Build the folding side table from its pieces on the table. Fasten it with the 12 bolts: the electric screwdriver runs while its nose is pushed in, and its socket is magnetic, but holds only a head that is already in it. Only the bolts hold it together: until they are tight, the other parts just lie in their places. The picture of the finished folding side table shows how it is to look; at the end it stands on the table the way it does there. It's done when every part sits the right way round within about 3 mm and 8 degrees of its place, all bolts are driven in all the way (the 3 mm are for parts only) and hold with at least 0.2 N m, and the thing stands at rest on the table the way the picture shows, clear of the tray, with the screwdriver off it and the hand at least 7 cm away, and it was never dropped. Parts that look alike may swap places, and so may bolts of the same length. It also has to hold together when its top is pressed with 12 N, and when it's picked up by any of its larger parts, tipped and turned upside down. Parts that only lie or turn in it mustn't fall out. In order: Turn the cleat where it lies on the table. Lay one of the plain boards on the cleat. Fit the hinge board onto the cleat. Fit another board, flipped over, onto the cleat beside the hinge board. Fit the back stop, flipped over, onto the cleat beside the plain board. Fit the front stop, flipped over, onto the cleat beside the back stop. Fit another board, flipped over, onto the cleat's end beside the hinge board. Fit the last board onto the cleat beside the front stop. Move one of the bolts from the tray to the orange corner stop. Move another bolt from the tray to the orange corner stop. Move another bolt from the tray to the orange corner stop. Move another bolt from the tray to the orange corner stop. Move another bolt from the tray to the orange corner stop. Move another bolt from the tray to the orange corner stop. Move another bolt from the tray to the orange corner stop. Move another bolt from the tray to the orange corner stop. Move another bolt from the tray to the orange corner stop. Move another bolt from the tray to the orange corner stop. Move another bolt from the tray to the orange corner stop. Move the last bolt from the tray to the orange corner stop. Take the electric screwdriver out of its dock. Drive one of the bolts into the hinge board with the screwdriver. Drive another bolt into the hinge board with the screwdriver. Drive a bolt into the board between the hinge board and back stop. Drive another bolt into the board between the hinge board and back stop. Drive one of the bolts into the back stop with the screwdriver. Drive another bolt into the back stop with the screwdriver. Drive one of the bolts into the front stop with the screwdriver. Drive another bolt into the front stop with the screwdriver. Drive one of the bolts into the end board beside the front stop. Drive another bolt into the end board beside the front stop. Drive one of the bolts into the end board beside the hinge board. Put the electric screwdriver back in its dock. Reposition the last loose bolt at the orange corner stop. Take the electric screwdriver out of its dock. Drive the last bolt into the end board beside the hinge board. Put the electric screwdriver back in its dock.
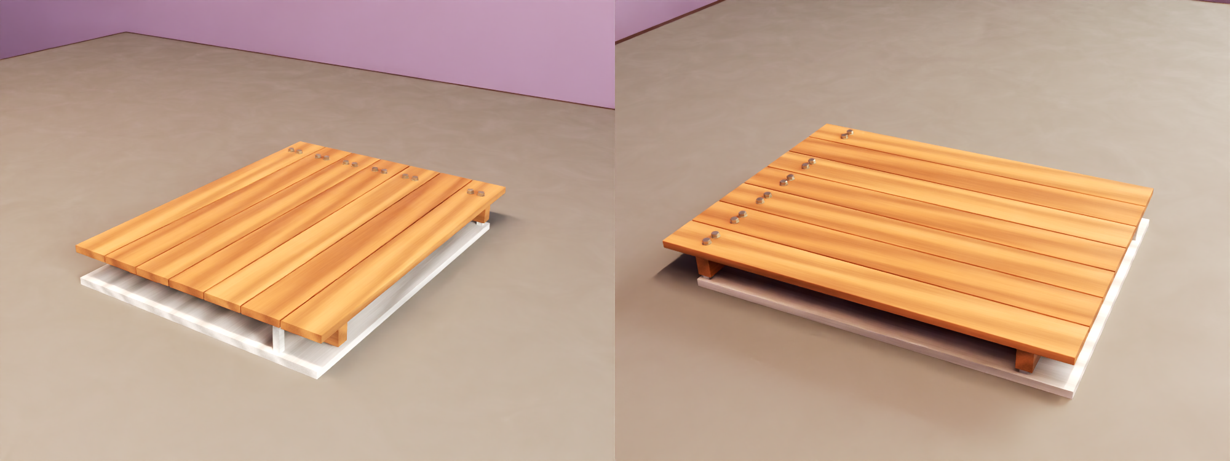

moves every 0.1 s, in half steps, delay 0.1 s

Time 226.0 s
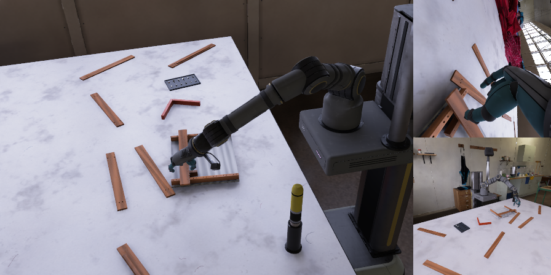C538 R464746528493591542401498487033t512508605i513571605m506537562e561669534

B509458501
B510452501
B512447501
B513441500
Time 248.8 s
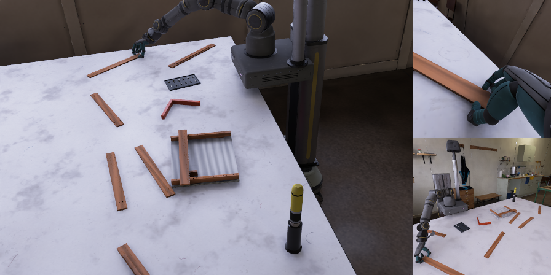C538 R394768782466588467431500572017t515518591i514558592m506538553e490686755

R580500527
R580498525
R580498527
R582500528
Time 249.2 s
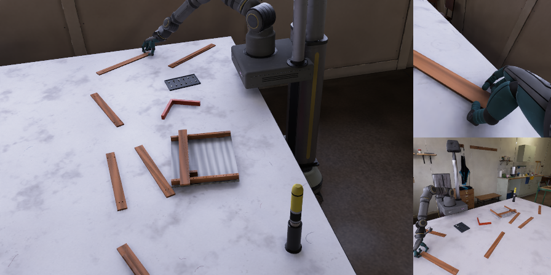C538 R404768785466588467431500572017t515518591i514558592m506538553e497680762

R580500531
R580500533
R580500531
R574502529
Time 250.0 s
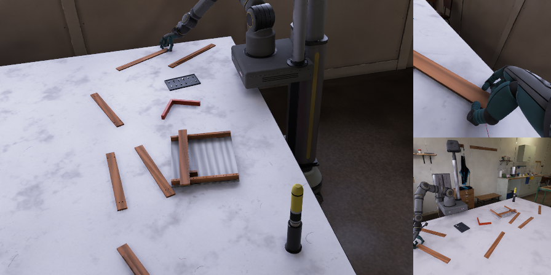C538 R427768794467588467430500572016t515518591i514558592m506538553e519676775

hold
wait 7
Rt499506498i501493498
Rt500501500i500499500
Rt500499500i500501500
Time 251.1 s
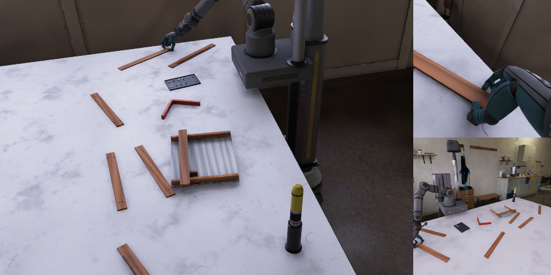C538 R428768794467588467430500572017t515518591i514558592m506538553e520676776

Rt500498500i500502500
Rt499497500i499503500
Rt499496500i499503500
Rt498492500i499510500m500499503
Rt498494500i499510500m500499506
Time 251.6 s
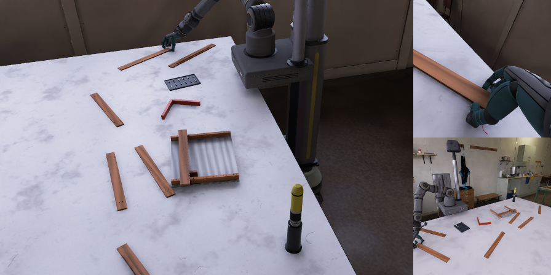C538 R428768794467588467430500572022t515514591i514561592m506538553e520676776

Ri499509499m500499506
Rt498498499i499505499m500500505
Rt499499500i500501500m500500504
Rt499501500i500496500
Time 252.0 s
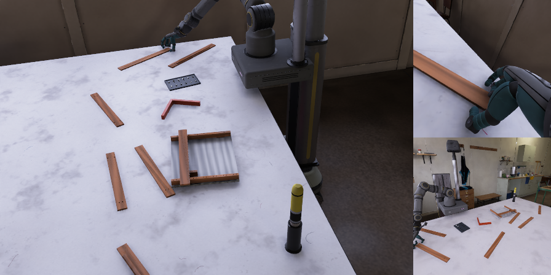C538 R428768794467588467430501572031t513510591i513571591m506536559e520676776

Rt499500500i500497501
hold
hold
hold
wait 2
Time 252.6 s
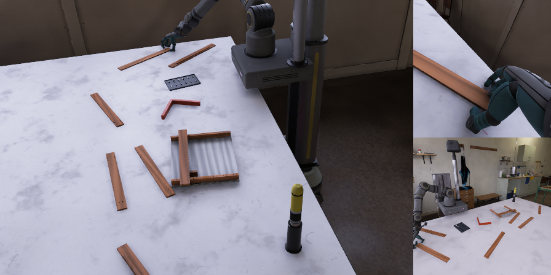C538 R428768794467588467430500572029t513510591i513569591m506536562e520676776

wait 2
R498500500
R498494500
R496484498t499500499
R494468494500500496500
R485456485499498490500
R470446470501498480500t501500500
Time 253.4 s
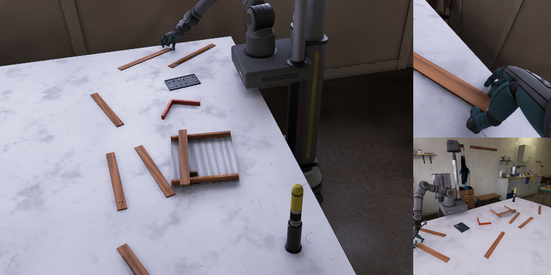C538 R428765794468589467430502572029t512510591i513569592m506536562e518672773

R451446455504498474500
R434452438510500469500
R423460429516500475500
R419466423523500486500
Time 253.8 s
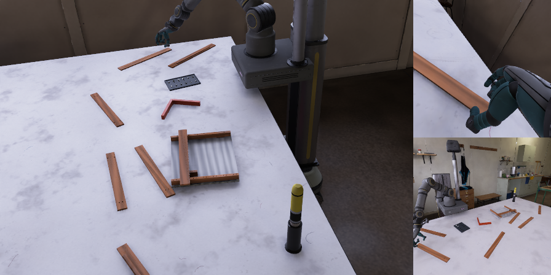C538 R420758786482593469430510571029t513510591i513569592m506536562e503663756

R427470429524500496500
R442474442522498504500
R461480461517498507500
hold
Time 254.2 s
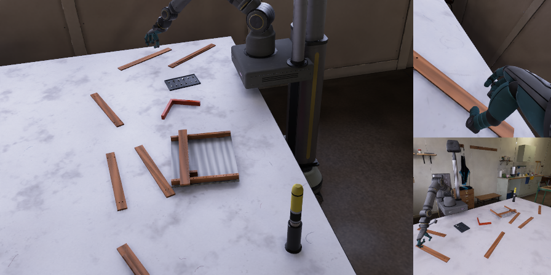C538 R411755777483596479430503571029t513510591i513569592m506536562e495662743

R491496491
hold
hold
hold
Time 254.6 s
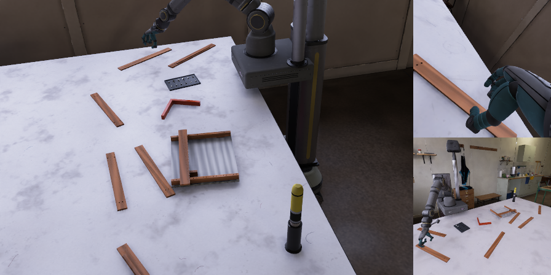C538 R409754776481597482430500571029t513510591i513569592m506536562e494662739

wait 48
R498502500500502500500
R492510497500504500500
R483522493500506498500
R475536488500510498500
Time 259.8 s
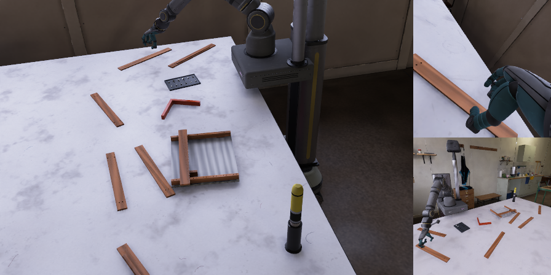C538 R408754776481597482431500572029t513510591i513569592m506536562e493662739

R471548486500510500500
R471558482500510500500
R477560486
R483554487502504500500
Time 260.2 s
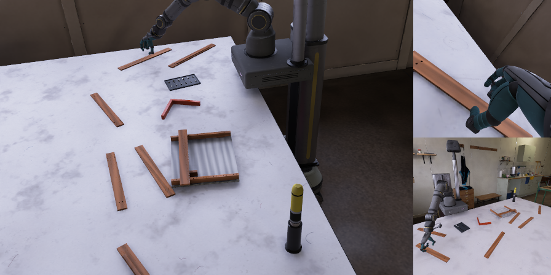C538 R404763773481597483434501576029t513510591i513569592m506536562e487670734

R492542495
R496528496
hold
R500508500
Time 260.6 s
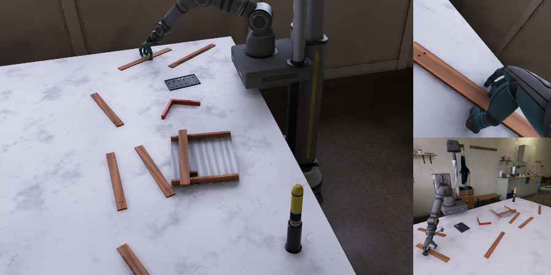C538 R402768772481597484435500576029t513510591i513569592m506536562e484675733

hold
hold
Rt499499500i500500499
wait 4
R500504500
hold
R500502500
hold
Rt500503500i500497501
Rt501509500i501491501
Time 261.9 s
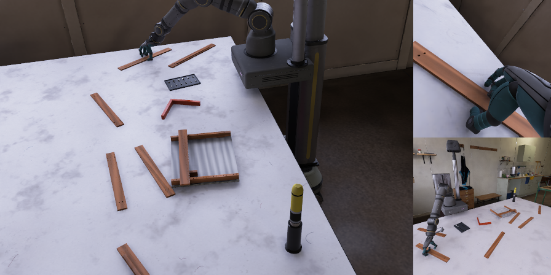C538 R402768772481597484435500576029t513510591i513568591m506536562e484675733

Rt501512500i501488501
Rt501511500i501488500
Ri501495500
Rt500497499i501497498
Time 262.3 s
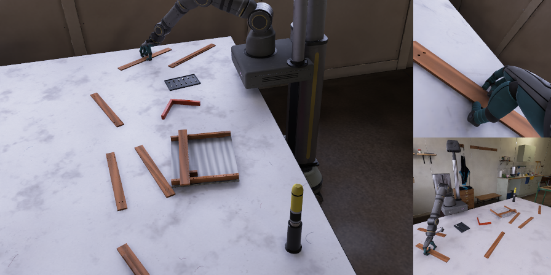C538 R402768772481597484435500576016t514518591i514559593m506536562e484675733

Rt499502498i501493496m500500498
Rt500507497i502489494m500500497
Rt500509498i501491496
Rt501512497i502488496m500500497
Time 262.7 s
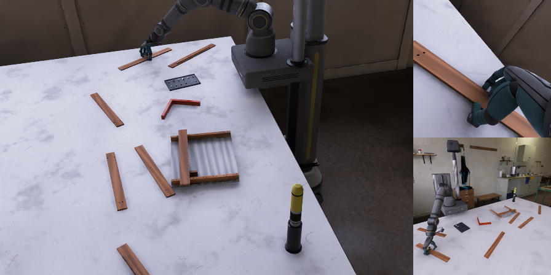C538 R402769772481597484435500576017t514518591i514558591m506536559e484675733

R500502500i502487496
Rt501511496m500500497
hold
Rm500500497
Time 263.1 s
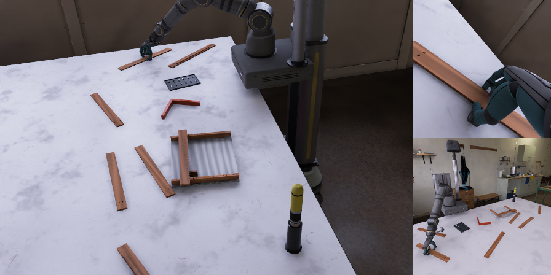C538 R402768772481597484435500576016t514518591i514558592m506536556e484675733

hold
Rm500500498
Rm500501498
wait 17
R500500500
R500498500
R500486500
R500470500
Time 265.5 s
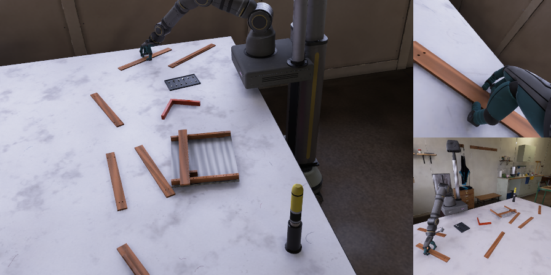C538 R402768772481597484435500576017t514518591i514558592m506537553e484675733

R500446500
R500426500i502487494
R500420500
R500430502
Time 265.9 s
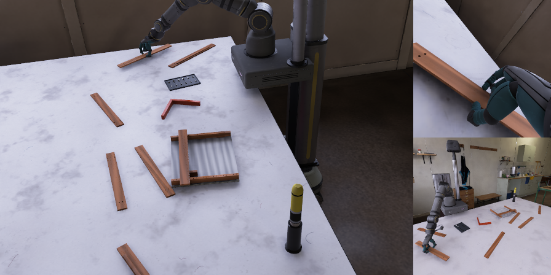C538 R403762772481597484435500576017t514518591i514558592m506537553e486671732

R500450502
hold
hold
hold
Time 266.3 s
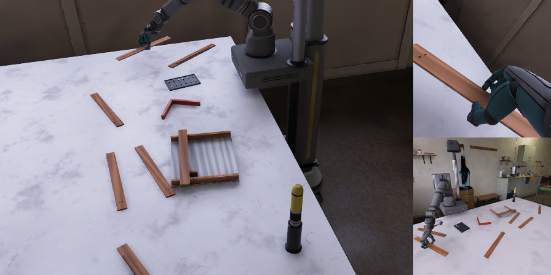C538 R403753772481597484435500576017t514518591i514558592m506537553e488666730

hold
R500498500
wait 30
Rt500511495
hold
hold
R500496500
R500488500
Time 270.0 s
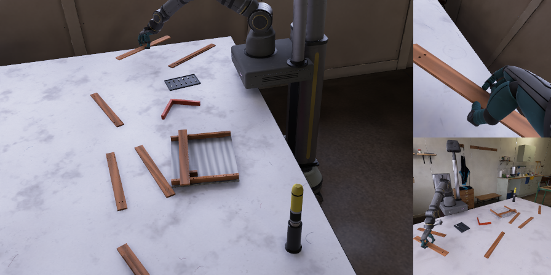C538 R403753772481597484435500576017t514518591i514558592m506537553e488666730

R500478500
R500468500
R500464500
R500466500
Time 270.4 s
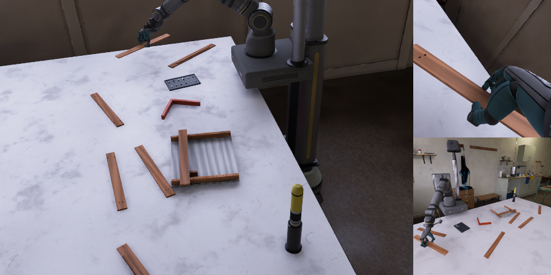C538 R403750772481597484435500576017t514518591i514558592m506537553e489665730

R500472502
hold
hold
R498496500
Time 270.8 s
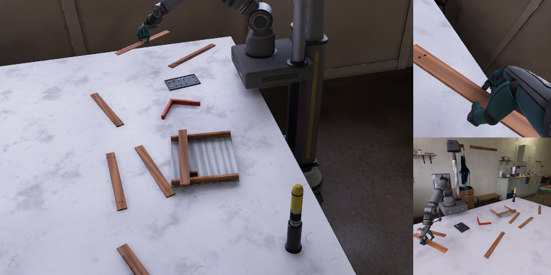C538 R403746773481597484435500576017t514518591i514558592m506537553e490662729

hold
hold
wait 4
B499503500
B497509500
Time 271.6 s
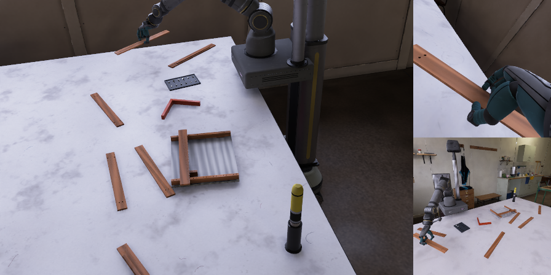C538 R402746772481597484435500576017t514518591i514558592m506537553e490663729

B494518500
B491527500
B488536500
B486543500
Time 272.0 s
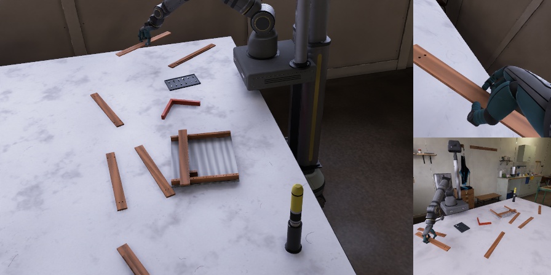C538 R406746765481597484435500576017t514518591i514558592m506537553e495663720

Rt499511496 B483550500
B481557500
B479563499
B479567499
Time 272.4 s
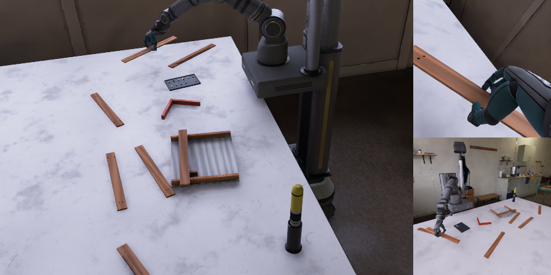C538 R417746746481597484435500576017t513518591i514558592m506537553e506663699

Rt501511495 B477569500
B476571500
B476572500
B477572500
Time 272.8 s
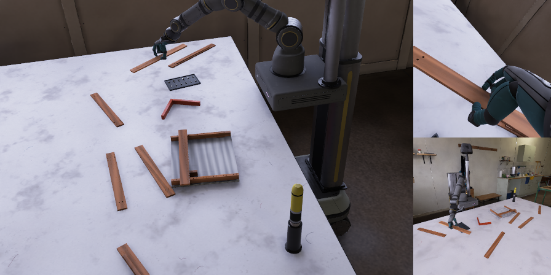C538 R429746724481597484435500576017t513518591i514558592m506537553e517663680

B477571500
B477568500
B479564500
B481559500
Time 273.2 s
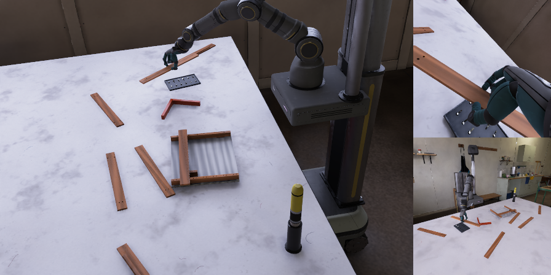C538 R445745694481597484435500576017t513518591i514558592m506537553e534663648

B483554499
B484547499
B487539500
B490530500
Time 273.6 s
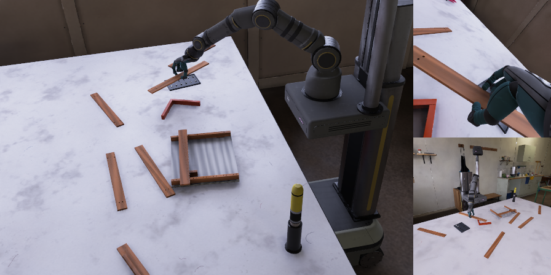C538 R454745677481597484435500576017t513518591i514558592m506537553e542663633

B493522500
B495513500
hold
hold
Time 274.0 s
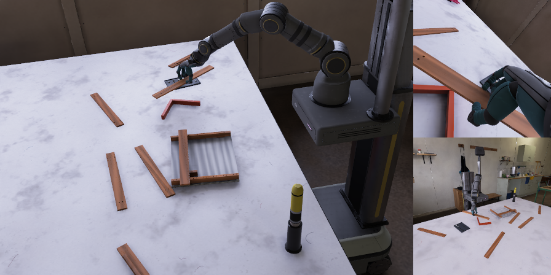C538 R459745667481597484435500576017t513518591i514558592m506537553e547663624

hold
hold
hold
hold
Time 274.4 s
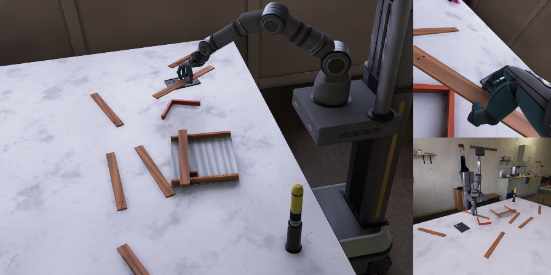C538 R459746668481597484435500576017t513518591i514558592m506537553e547663624

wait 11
R500500496
R503500484500496500500
R506500464502492500500
R509498429502484502500
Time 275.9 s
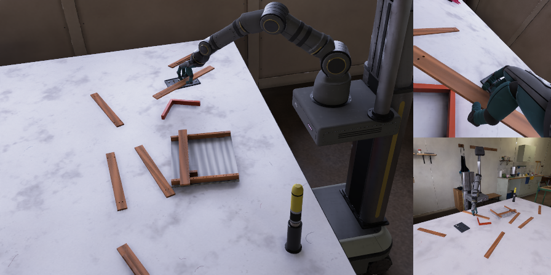C538 R459746667481597484435500576017t513518591i514558592m506537553e547662624

R513500399504476502500
R516500375504470504500t501511495
R517502363504468504500
R517502361504466504500
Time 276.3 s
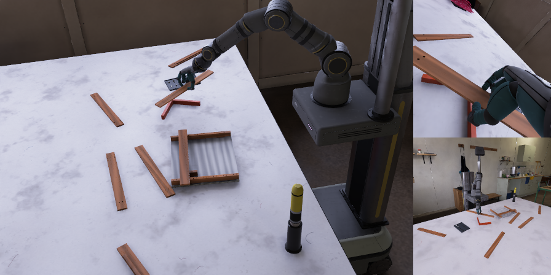C538 R461746649481597483425497566017t514518591i514558592m506537553e551656618

R517502361504466504500
R516500359504464504500
R516498359502464506500
R518496358502462506500
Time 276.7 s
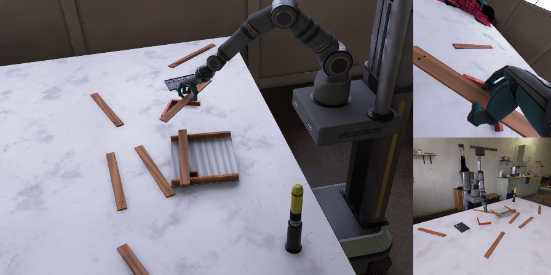C538 R463746630482597483415494553017t514518591i514558592m506537553e554653614

R518498358502462506500
R518498358502462506500
R516500359502462506500
R517498361501462508500
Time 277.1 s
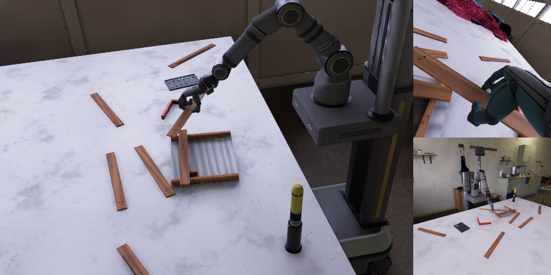C538 R466746606483597481406490532017t514518591i514558592m506537553e557650608

R517496361501460508500
R519496360501460508500
R519498360501460508500
R519502362499460508500
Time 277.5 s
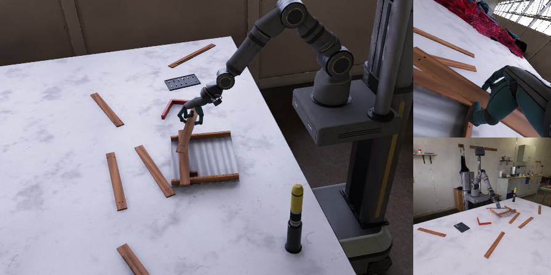C538 R469745584483596478402485512017t514518591i514558592m506537553e558650605

R517508373499462508500
R515516397499468508500
R513526423498478506500i502487495
R507530455498486504500
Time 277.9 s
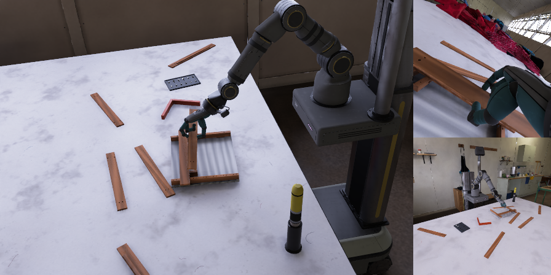C538 R471747566483595475402481494017t514518591i514558592m506537553e556653603

R504530478
R502520494
hold
hold
